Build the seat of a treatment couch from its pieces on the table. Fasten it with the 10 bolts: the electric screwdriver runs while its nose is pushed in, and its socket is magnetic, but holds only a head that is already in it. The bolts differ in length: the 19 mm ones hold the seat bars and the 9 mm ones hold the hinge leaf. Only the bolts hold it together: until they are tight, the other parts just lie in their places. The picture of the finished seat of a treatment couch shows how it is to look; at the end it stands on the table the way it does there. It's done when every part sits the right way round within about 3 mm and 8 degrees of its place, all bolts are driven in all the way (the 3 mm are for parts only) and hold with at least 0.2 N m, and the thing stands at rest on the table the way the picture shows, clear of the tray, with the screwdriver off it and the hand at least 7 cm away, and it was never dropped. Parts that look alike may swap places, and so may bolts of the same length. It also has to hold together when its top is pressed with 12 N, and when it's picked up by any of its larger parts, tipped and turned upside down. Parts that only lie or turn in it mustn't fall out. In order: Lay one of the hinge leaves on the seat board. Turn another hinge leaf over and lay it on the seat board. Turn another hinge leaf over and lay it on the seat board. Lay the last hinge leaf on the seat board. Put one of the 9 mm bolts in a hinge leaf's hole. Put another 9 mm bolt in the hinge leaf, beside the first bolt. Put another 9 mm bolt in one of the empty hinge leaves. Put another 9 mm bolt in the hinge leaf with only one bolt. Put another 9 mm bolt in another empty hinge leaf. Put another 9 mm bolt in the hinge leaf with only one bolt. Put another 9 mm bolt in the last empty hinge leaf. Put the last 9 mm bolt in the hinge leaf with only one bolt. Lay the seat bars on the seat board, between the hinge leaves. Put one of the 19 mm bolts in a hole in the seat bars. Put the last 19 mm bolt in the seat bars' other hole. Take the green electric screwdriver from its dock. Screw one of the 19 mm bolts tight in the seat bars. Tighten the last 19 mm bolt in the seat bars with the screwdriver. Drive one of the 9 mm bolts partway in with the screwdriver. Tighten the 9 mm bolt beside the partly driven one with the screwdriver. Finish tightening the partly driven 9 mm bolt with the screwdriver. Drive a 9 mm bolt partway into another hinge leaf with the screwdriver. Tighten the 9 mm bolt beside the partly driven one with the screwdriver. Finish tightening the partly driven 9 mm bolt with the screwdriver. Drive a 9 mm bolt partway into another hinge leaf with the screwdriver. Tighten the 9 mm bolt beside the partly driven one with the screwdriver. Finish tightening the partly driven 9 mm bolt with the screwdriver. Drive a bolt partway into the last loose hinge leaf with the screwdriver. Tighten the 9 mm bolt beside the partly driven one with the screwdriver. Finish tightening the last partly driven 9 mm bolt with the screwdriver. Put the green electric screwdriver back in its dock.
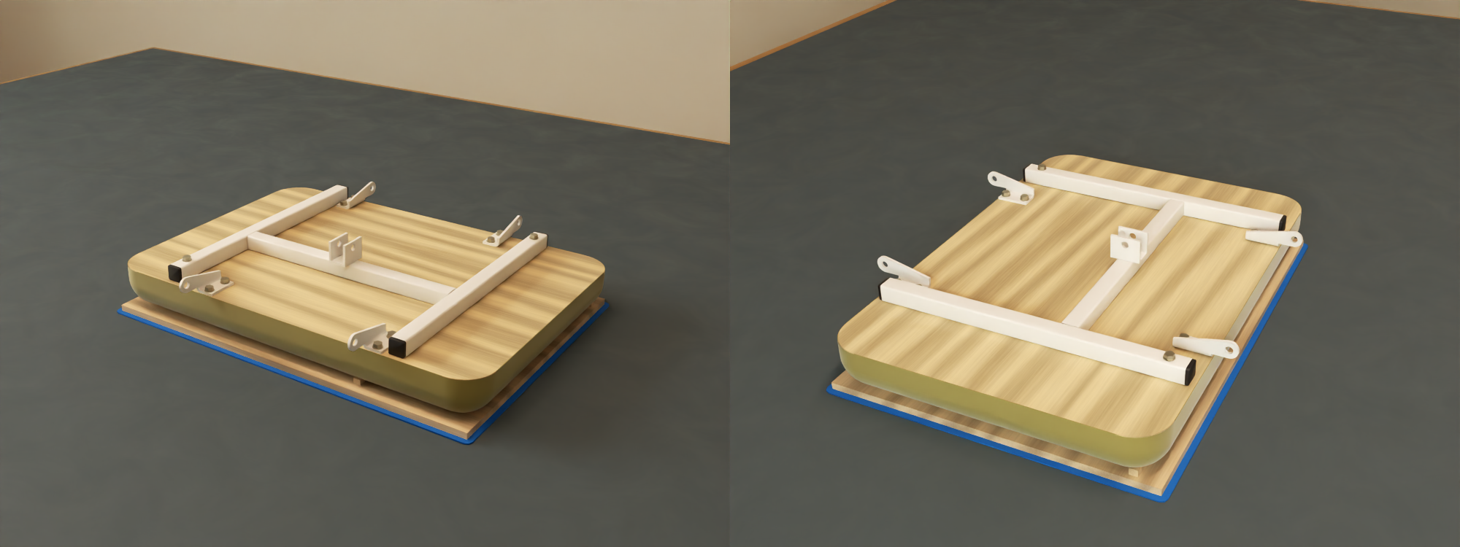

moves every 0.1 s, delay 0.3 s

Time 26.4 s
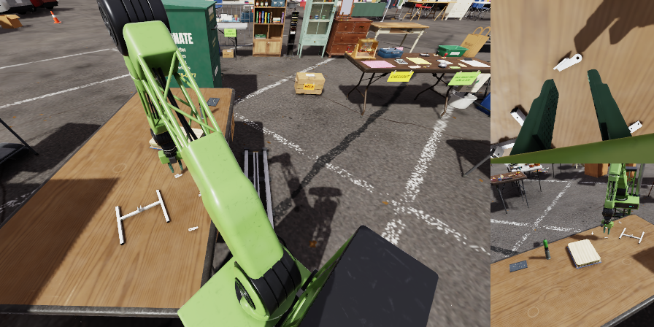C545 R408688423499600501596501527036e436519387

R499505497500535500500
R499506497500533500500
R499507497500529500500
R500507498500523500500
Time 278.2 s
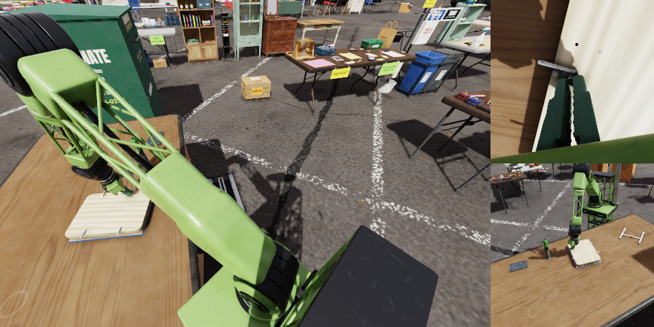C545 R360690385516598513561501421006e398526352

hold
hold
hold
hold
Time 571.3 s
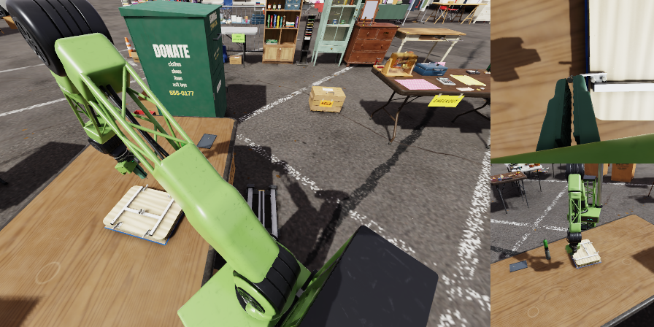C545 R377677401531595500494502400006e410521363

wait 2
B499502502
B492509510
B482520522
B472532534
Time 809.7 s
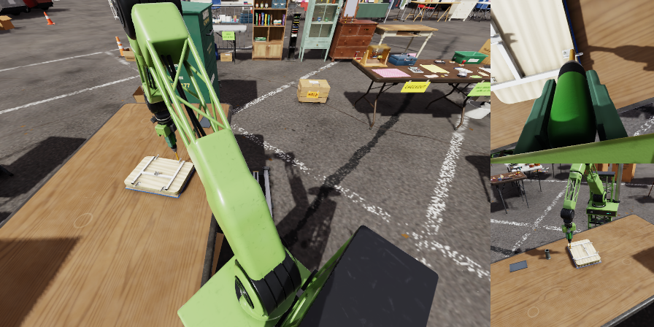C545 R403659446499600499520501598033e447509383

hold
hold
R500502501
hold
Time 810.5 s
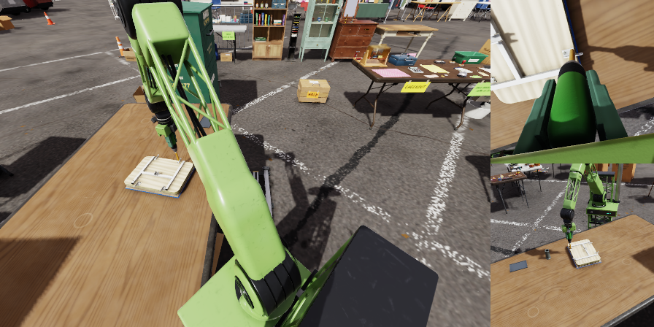C545 R403659446499600499520502598033e447509383

R500500499
hold
hold
hold
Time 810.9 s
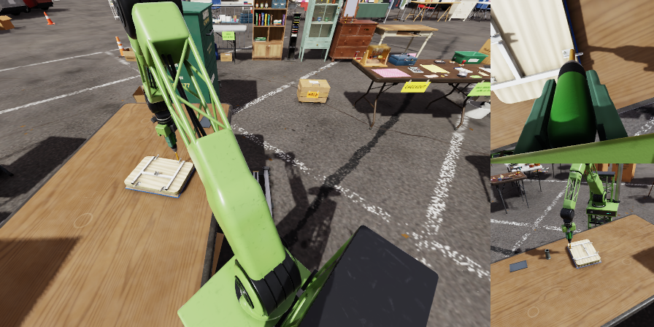C545 R403659445499600499520501598033e447509383

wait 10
R500500500
R500499500
R500498500
R499498500
hold
R499499499
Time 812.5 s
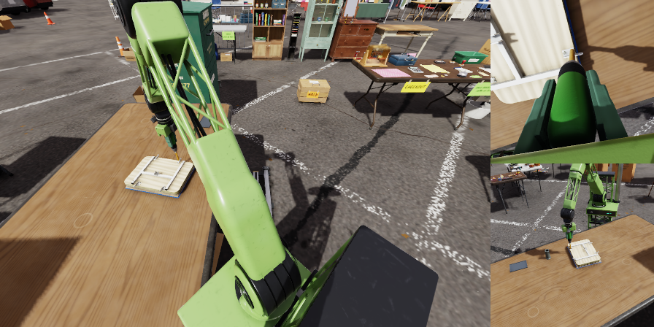C545 R403659445499600499520501598033e447509382

R500500499
hold
R500501500
hold
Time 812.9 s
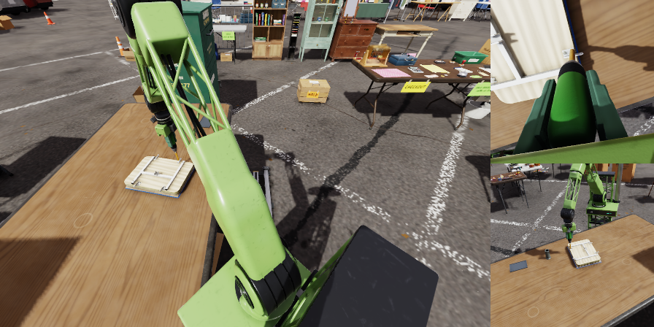C545 R403659445499600500520501598033e447509382

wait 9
R499499500
R499498500
hold
R499498499
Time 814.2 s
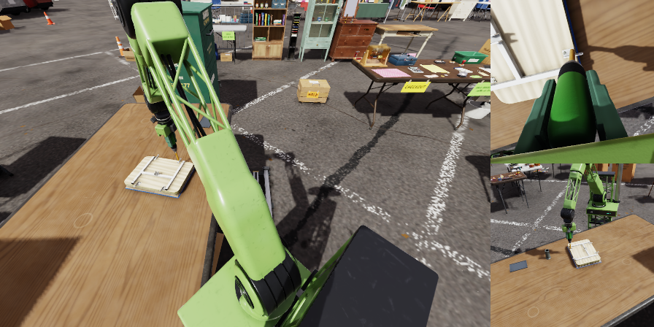C545 R403659445499600499520501598033e447509382

R499499499
hold
R500500500
R500501500
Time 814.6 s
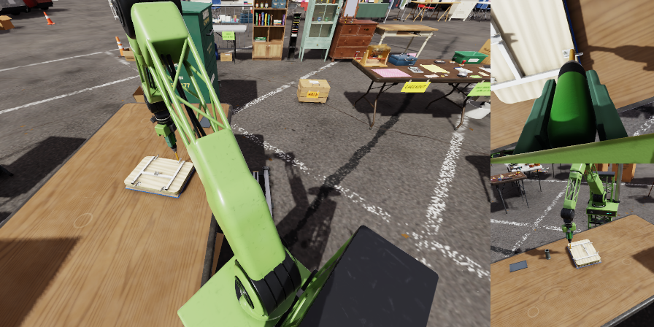C545 R403659445499600499520501598033e447509382

hold
hold
hold
hold
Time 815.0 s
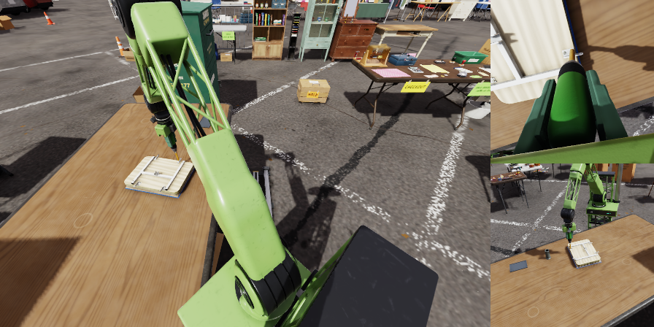C545 R403659445499600500520501598033e447509382

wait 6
R499499500
R499498500
R500498500
hold
R500499499
R500499499
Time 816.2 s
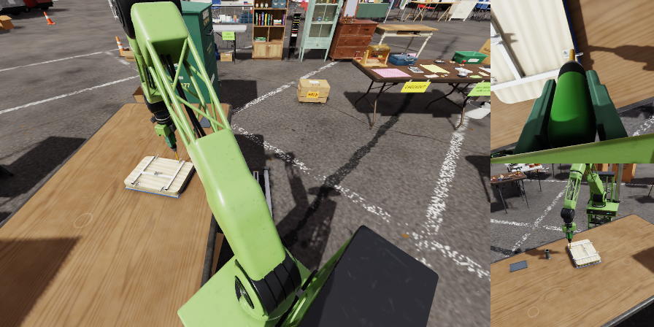C545 R403659445499600499520501598033e447509382

R500500499
hold
R500501500
hold
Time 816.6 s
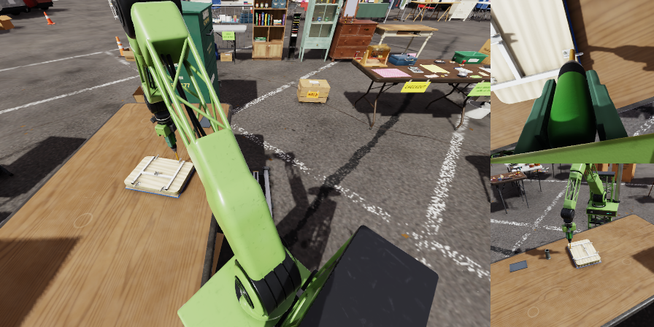C545 R403659445499600500520500598033e447509382

hold
hold
hold
hold
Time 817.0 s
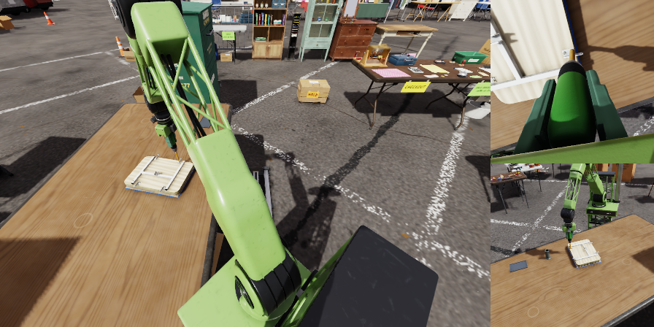C545 R403659445499600500520501598033e447509382

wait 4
R500499500
R500498500
hold
hold
R500499499
hold
R500500500
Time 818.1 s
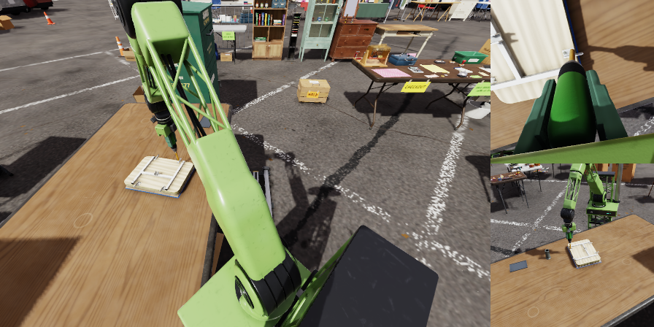C545 R403659445499600499520501598033e447509382

R500501500
hold
hold
hold
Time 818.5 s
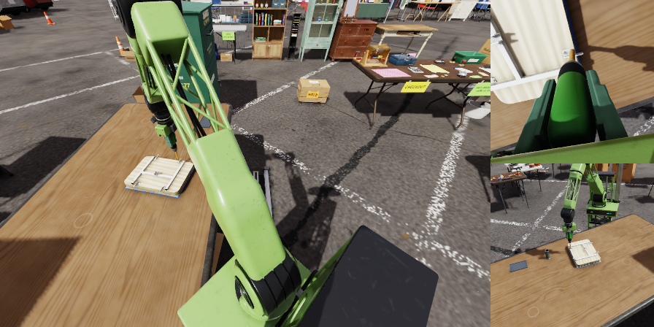C545 R403659445499600500520501598033e447509382

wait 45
R500502500
R500503501
R500504501
hold
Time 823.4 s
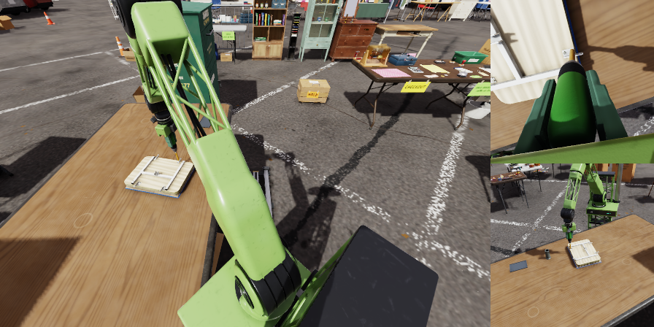C545 R403659445499600500520501598033e447509382

R500504500
hold
hold
R499503500
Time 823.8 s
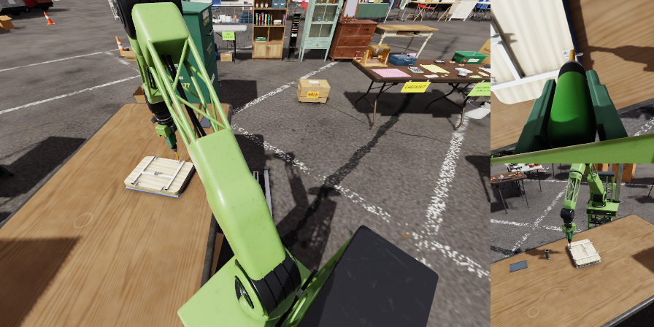C545 R403660446499600499520501598033e447509383

hold
hold
hold
hold
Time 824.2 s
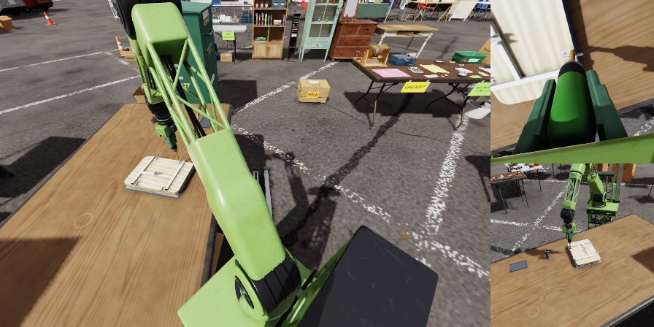C545 R403660445499600499520501598033e447510383

R500503500
hold
hold
hold
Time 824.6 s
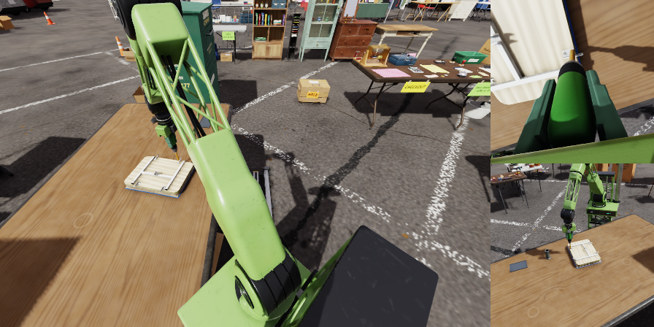C545 R403660445499600499520501598033e447510383

hold
hold
hold
R500503500
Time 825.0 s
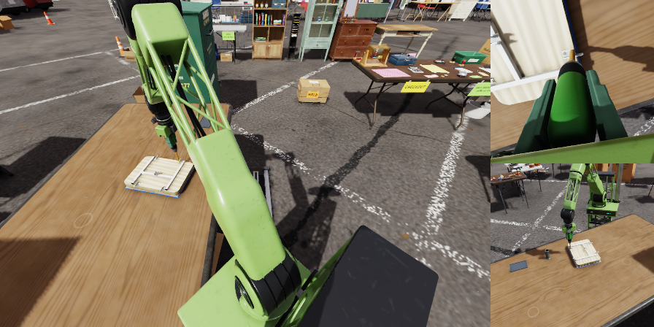C545 R403660445499600499520501598033e447510383

hold
hold
R500503500
hold
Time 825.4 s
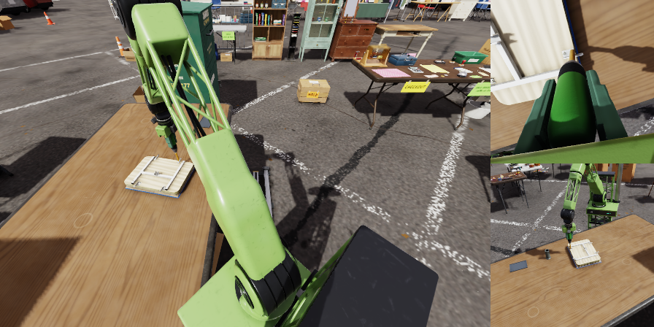C545 R403660445499600499520501598033e447510383

hold
R500503500
hold
hold
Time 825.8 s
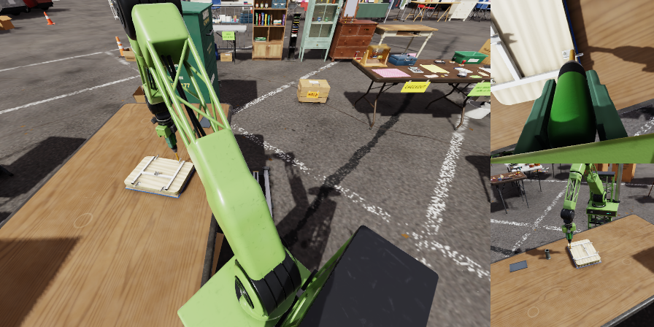C545 R403660445499600499520501598033e447510383

hold
R500503501
hold
R500503500
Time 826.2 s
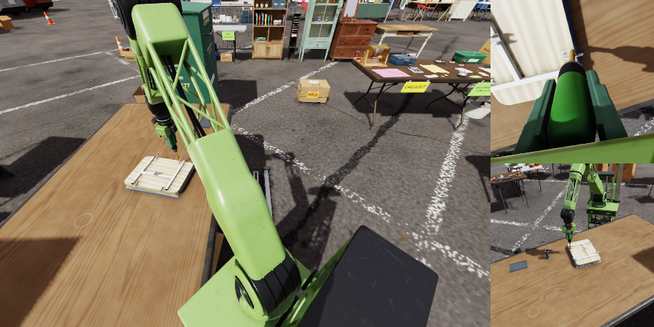C545 R403661445499600499520501598033e447510383

hold
R500503500
hold
hold
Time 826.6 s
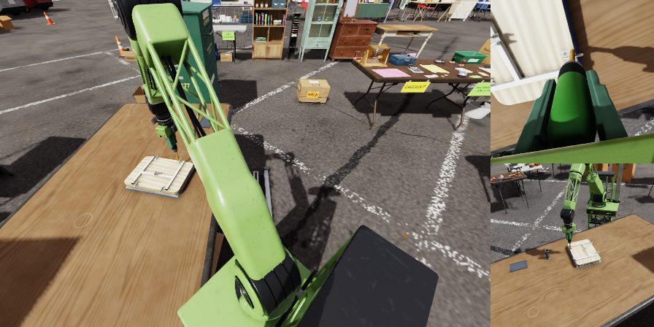C545 R403661446499600499520501598033e447510383

hold
hold
hold
R500503500
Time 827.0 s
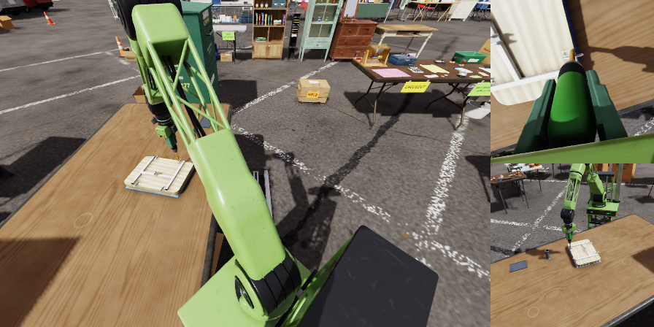C545 R403661446499600499520501598033e447510383

hold
hold
hold
hold
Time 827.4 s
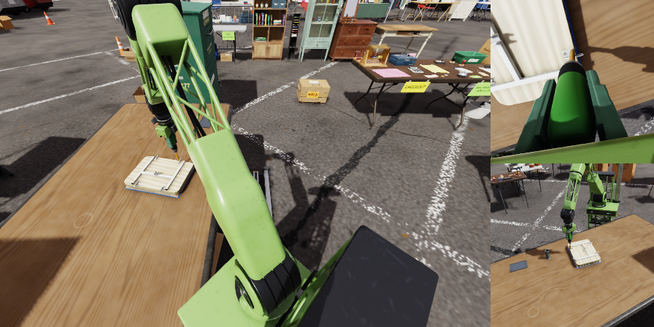C545 R403661445499600499520501598033e447510383

R500504500
hold
hold
hold
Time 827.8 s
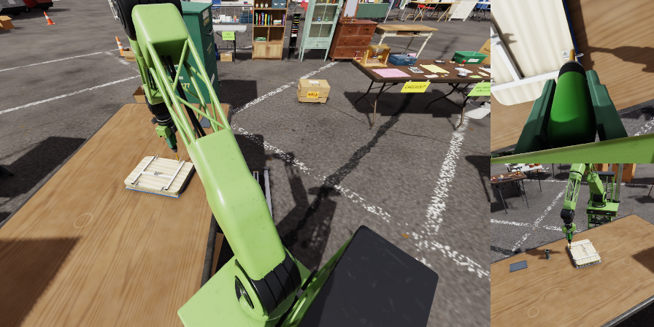C545 R403661445499600499520501598033e447510383

hold
hold
hold
hold
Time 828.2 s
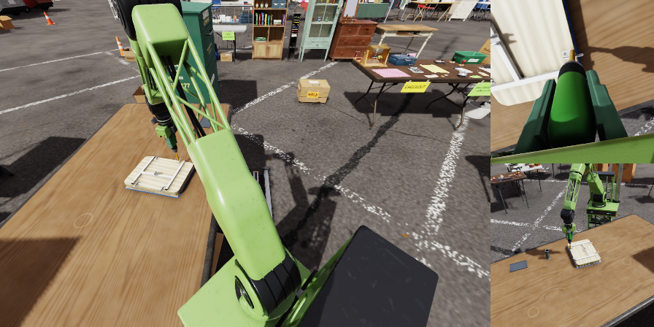C545 R403661445499600499520501598033e447510384

hold
hold
hold
hold
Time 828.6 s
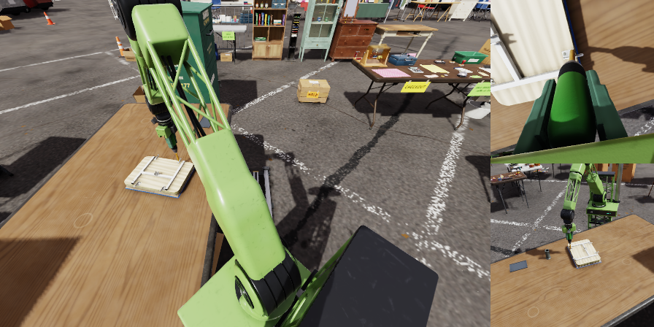C545 R403661445499600499520501598033e447510384

hold
R500503500
R500501500
R500500500
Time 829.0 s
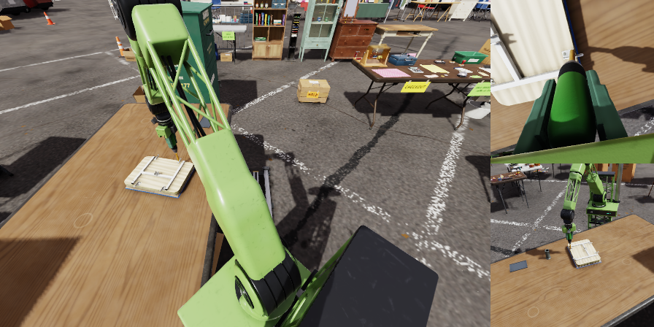C545 R403661445499600499520501598033e447510384

R500500500
hold
hold
hold
